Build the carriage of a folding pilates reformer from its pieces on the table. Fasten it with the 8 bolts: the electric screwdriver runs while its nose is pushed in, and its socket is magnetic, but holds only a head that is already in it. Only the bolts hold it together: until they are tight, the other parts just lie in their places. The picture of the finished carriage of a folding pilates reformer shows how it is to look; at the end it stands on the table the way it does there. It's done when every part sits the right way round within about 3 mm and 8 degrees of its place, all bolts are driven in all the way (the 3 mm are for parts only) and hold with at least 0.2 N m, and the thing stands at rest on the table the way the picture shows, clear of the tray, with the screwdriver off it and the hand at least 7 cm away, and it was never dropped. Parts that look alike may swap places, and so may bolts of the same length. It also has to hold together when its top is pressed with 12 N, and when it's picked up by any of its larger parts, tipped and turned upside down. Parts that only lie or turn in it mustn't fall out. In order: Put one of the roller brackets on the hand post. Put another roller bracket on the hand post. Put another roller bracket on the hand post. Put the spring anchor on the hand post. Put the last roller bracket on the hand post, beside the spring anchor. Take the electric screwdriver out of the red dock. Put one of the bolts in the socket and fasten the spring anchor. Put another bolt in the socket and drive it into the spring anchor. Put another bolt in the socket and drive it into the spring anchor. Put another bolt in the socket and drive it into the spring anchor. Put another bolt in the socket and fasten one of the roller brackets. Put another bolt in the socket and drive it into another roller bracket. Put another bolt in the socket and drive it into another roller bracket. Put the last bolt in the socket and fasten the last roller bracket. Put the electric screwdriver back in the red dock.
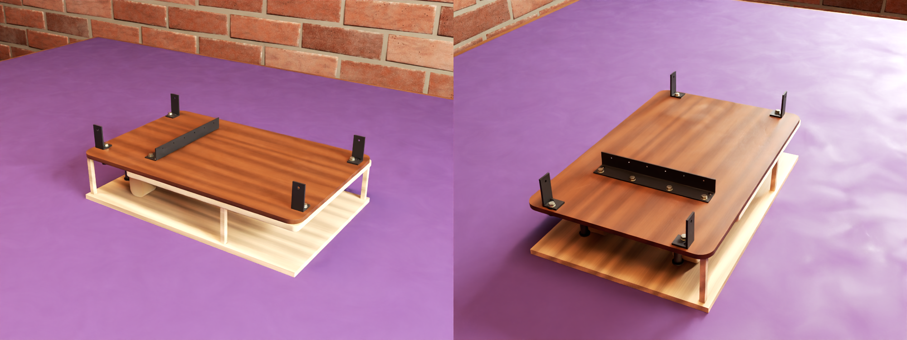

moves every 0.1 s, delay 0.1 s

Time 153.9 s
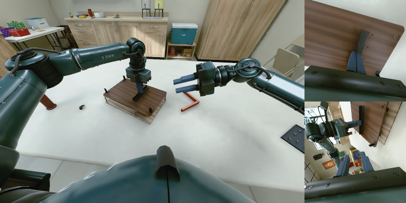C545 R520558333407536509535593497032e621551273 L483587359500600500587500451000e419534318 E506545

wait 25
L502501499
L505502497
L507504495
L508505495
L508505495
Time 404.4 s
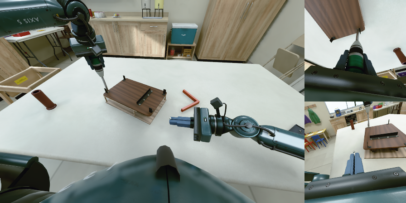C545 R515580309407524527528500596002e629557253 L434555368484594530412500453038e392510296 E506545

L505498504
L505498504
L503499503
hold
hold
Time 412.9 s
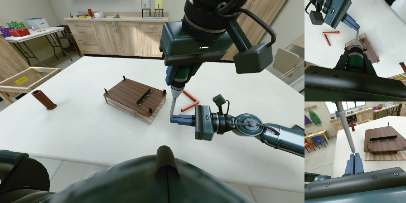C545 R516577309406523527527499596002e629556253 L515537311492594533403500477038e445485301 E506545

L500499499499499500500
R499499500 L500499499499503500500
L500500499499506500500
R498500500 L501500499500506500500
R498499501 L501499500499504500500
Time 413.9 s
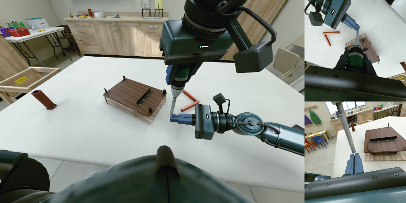C545 R516576309406523527527499596001e629556253 L515537311492594534403500477038e444484300 E506545

R500501498
L500499500499503500500
R498500499 L500499500500506500500
R497500500 L500499500500506500500
R497500502 L501499500500504500500
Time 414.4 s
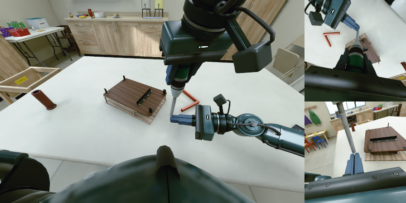C545 R515576309406523527528499596001e629556253 L515537311493594533402500480038e444484300 E506545

R499500503 L501499500500501499500
R501500503 L501499499500497498500
R501500501 L501499498499496498500
R501499499 L501499498
R501499499
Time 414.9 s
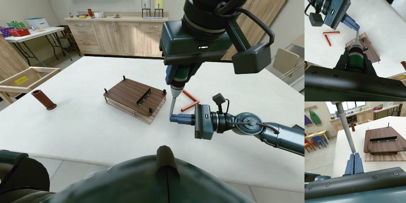C545 R515576309406523527527499596001e629556253 L515537311492594534402500479038e444484300 E506545

R500499499
hold
hold
hold
hold
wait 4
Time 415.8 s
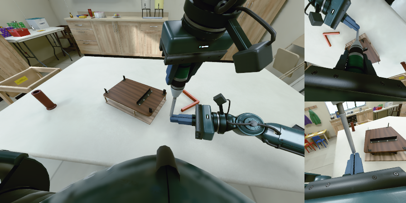C545 R515576309406523527528499596001e629556253 L515537311493594533402500479038e444484300 E506545

hold
hold
hold
hold
hold
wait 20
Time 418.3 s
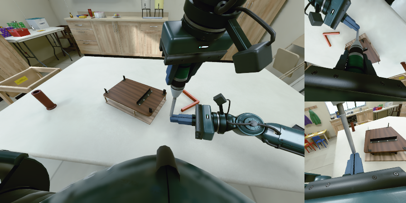C545 R515576309406523527527499596001e629556253 L515537311493594533402500479038e444484300 E506545

hold
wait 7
R499500500500500500514
R499500501500500500509
hold
hold
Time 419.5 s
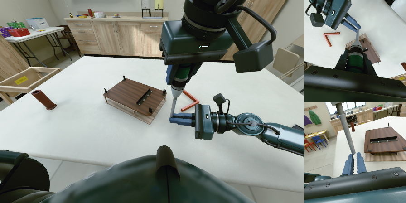C545 R515576309406523527527499596010e629556253 L515537311494594533402501479038e444484300 E506545

hold
R501501499 L500498500
R502502499 L500497500
R505503498 L499495501
R509503497 L497493503
R516501496499500500500 L492494511
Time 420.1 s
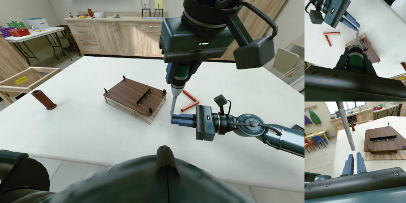C545 R517577309406523527527499596010e629556252 L515536312493594533402501479038e444484300 E506545

R522499495498500499503 L486496519
R530499495496501496503 L480498528e480505504
R536501496492502493496 L475500534
R541505498487504490500 L472503537500501500500
R545508501483505487500 L471504538
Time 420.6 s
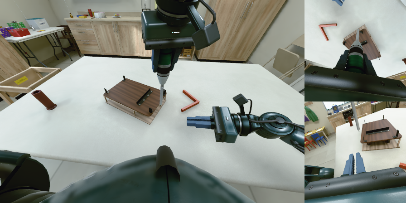C545 R533577306409533527530506595007e633548239 L504535326494594533402501479038e435487303 E506545

R547509502482506485500 L471503537501501501500
R548510501482508484500 L471502537
R548510502482509484500 L471502537500501500500
R549508503482510485500 L471503537e482510501
R549508502483511485500 L471503538
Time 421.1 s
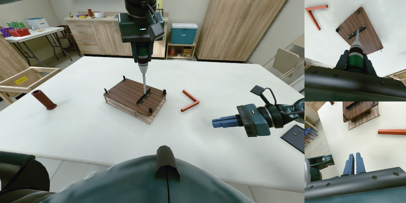C545 R559582307427564522548526584007e634538229 L488538347494594533402501481038e422495305 E506545

R549508501484512486500 L471501539
R548508501485513486500 L471500539501501500500
R548508501486513487500 L470500539
R549508501488513488500 L470501539500501500500
R549508502489514488500 L472504539
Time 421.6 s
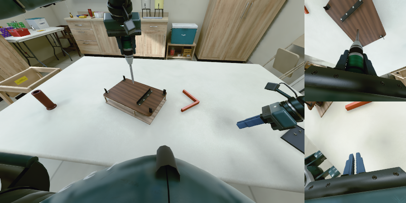C545 R586586308450585515573532561007e634536227 L472539368495594533402501482038e415501307 E506545

R548508503489514488500 L472504539
R548507503490514489500 L472503538501501500500
R548506502491515489500 L473503537
R549506501492515490500 L475504534
R550505501493515491500 L480507528
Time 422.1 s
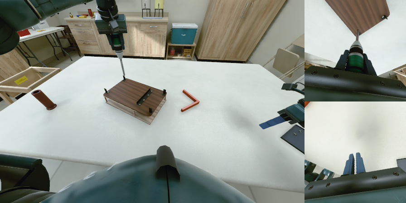C545 R613590309472596508592524532007e634537229 L456542390495594533401501483038e417507310 E506545

R549505500494516491500 L486510521
R547505501495516491500 L493513513500501500500
R547504502495515492500 L498515506
R547505502496515493500 L501512501
R548506501497516494500 L501507499
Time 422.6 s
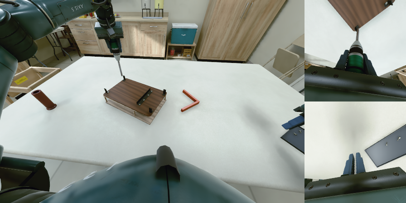C545 R640592309488599503599511501007e634540233 L450549398495594533401501484038e420512314 E506545

R548506501498516494500e499504514 L501502499
R547506502498515495500
R543508502498514496500 L500499499
R536511503499512496500
R526513503500509497500
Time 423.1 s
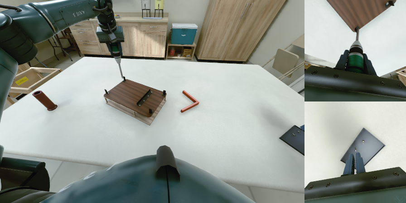C545 R665598310497600500596503472007e633545241 L450552398495594533401501484038e419513314 E506545

R516514502500505498500e499502509
R508512501500502498500
R503508499
R500505499
hold
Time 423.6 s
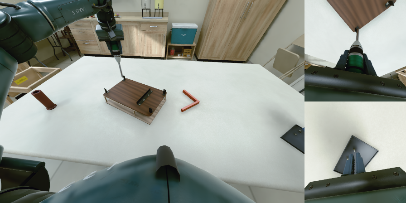C545 R671603310500600500594500465007e633546245 L450550398495594533401501484038e419513314 E506545

hold
hold
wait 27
R500501500
R500502500 L500500500
R500504501 L500501500
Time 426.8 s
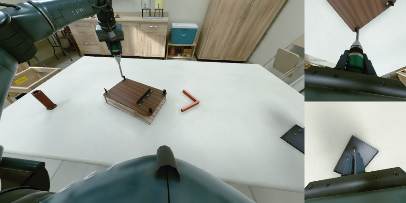C545 R671603310500600500594500466007e633546245 L450551398495594533401501484038e419513314 E506545

R500507500 L500503501
R500508499500501500500 L500504501
R500508499 L501504501
R500507500 L501503501
R500506500 L501503501
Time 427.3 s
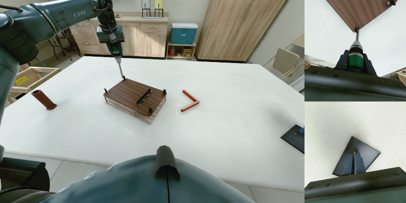C545 R671606310500600500594500465007e632547245 L450553398495594533401501484038e419514314 E506545

R501505500 L500502501
R500504500 L500501500
L500501500
R500502499
L500500500
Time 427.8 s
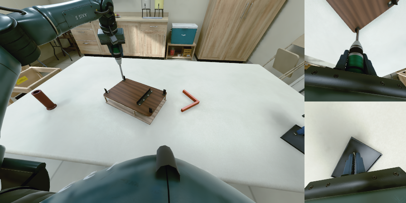C545 R671608311500600500594500465007e632547246 L451554399495594533401501484038e420515315 E506545

hold
L500500500
L500500500
L500500499
L500500499
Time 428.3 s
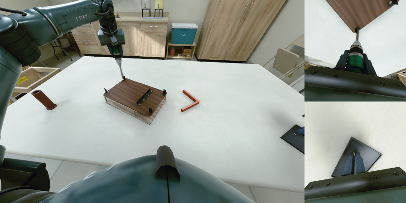C545 R671608311500600501594500465007e632547246 L450555399495594533401501484038e419515315 E506545

L500500500
hold
L501499499
L501499499
hold
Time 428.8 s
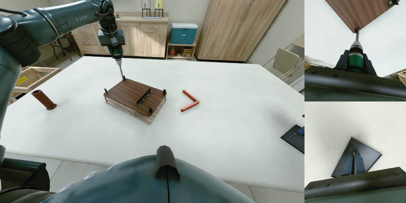C545 R671608311500600501594500465007e632547246 L450556399495594533401501484038e419515315 E506545

hold
hold
hold
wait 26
R500502499500500500493
hold
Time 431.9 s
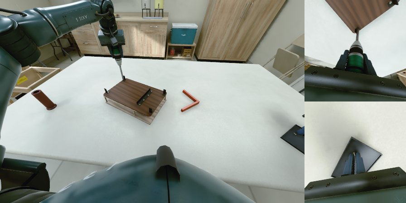C545 R671608311500600501594500465007e632547246 L450556399495594533401501484038e419515315 E506545

hold
hold
R500501500
R500496500
R497490500500499501500 L500500500
R493484500500498502500 L500501500
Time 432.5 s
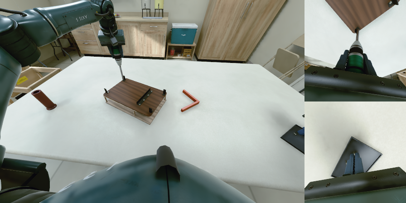C545 R671608310500600500594500465002e632547245 L450556399495594533401501484038e419515314 E506545

R486481500501496503500 L500502500
R475483499502493506500 L500502500
R464488499503489509500 L500504500
R456492500504486510500 L500505500
R451493500505485511500 L500506500e498498499
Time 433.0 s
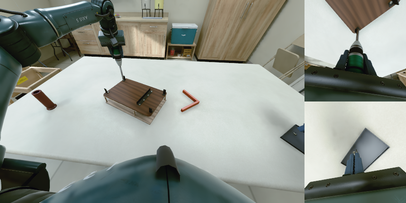C545 R660599310491600503597509476002e633544240 L450556399495594533401501484038e419516315 E506545

R449495499506485512500 L500506500500500500500
R449496499507485512500 L500506500
R449496501508485512500 L500508500
R448495503508485511500 L500508500
R448495503509486511500 L500508501
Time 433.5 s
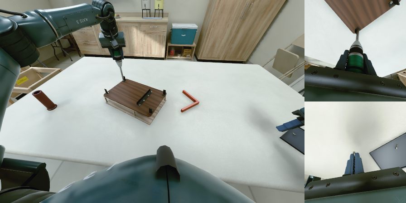C545 R632597310470595509595530506002e634539232 L450558399495594534401501484038e418515315 E506545

R449495502510486511500 L500509501
R450494501510486510500 L500509501
R450493501511487510500
R450494501511487510500
R449494501512487510500
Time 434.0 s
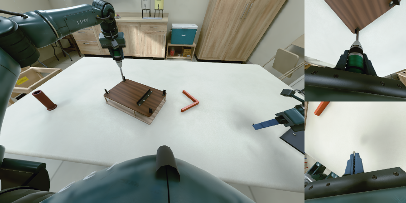C545 R604594311449585515583543537002e634537228 L450558399495594534401501484038e418516315 E506545

R449494501513488510500
R450493500513489510500
R450494500513489509500
R450494501514489509500
R450494501515490509500
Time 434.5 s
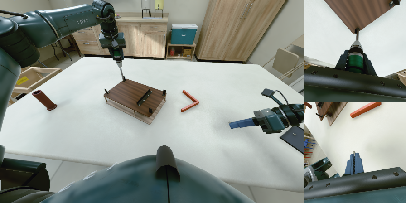C545 R576590310431570520563543564002e634538228 L450558399495594534401501484038e418516315 E506545

R451493500515491509500
R451493501515491509500
R452493502515492508500
R451493501516492508500
R451493500517493508500
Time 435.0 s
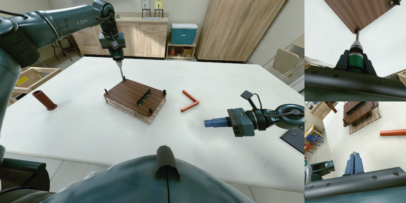C545 R549586310417551524543530585002e634544235 L450558399495594534401501484038e418516315 E506545

R451493500517494508500e495521523
R453493500516495508500
R457493500515495507500
R464495500512496505500
R476497501508498504500
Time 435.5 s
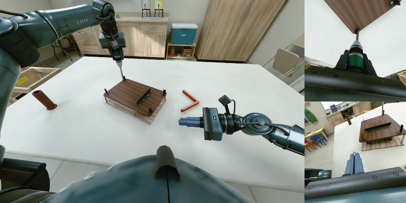C545 R522582310408530526530507595002e630557248 L450558399495594534401501484038e418516315 E506545

R486498501505499502500
hold
hold
hold
hold
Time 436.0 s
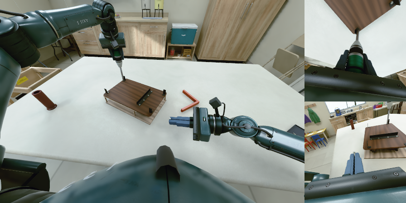C545 R515581310407524527527500596002e628561253 L450558399495594534401501484038e418516315 E506545

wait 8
L500504501500498500500
L500502500500495500500
L500499500500492500500
L500497500500492500500
L500497501500500500500
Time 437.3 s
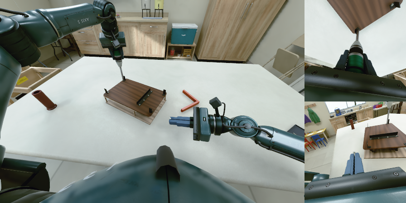C545 R515581310407525527527500596002e628561252 L450557399493594533403500477038e419515315 E506545

L500497500500506499500
L500496500500499499500
L500495499500492500500
L501495500500499500500
L500497500501507500500
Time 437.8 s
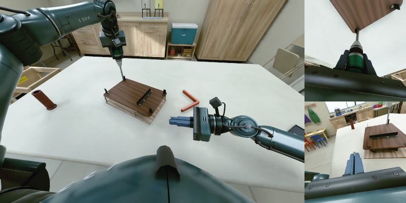C545 R515581310407525527527500596002e628561252 L450557399492594532404501473038e421514315 E506545

L498499500500503500500
L498498500500497500500
L496498501
L493498501
L493498501
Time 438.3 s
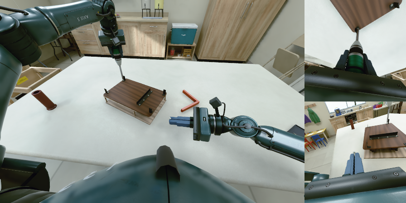C545 R515581310407525527527500596002e628561252 L449556399492594533403501476038e420514315 E506545

L496498500
hold
hold
L500499500
hold
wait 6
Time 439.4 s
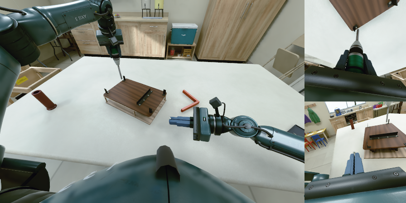C545 R515581310407525527527500596002e628561252 L447555400492594533403501476038e419515314 E506545

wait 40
L500495499
L500491499
L501483498
L503478496
L508477489
L514481481500499500500
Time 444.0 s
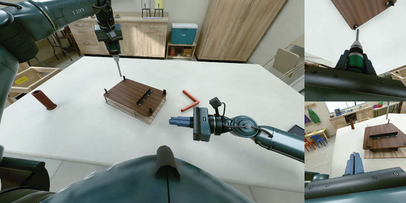C545 R515581310407525527527500596002e628561252 L448549399492594533403501476038e420512314 E506545

L521486473
L526491466
L530494462500499500500
L531495461e496487492
L531495460499499500500
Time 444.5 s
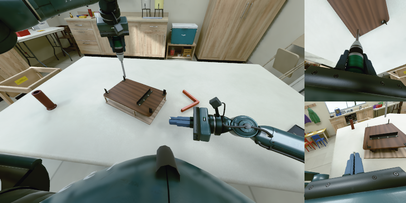C545 R515581310407525526527500596002e628561252 L460543383492594534403501474038e416506310 E506545

L530495460
L530496460
L530496460500499500500
L529495460
L529494459499499500500
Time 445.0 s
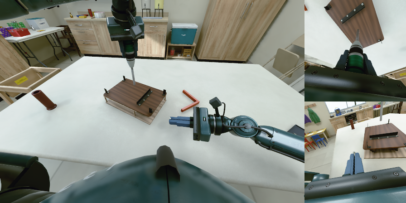C545 R515581310407525526527500596002e628561252 L477541361491594533404500473038e417500307 E506545

L530494460499499500500e515486496
L531494461
L530495461500499500500
L530495461
L530495461500499500500
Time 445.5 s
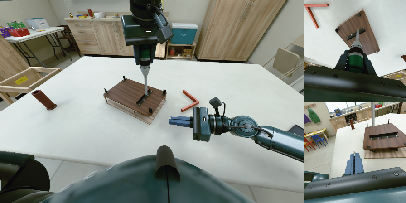C545 R515581310407525526527500596002e628561252 L493538339490594533404500471038e425493305 E506545

L530494460e526485493
L530496461
L530498463499499499500
L524501470
L517503478
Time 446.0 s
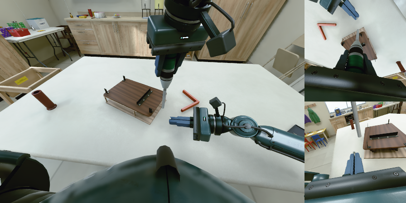C545 R515581310407525527527500596002e628561252 L510536318490594532405500469038e440486302 E506545

L510504487500500500500
L505503494
L502501498
hold
hold
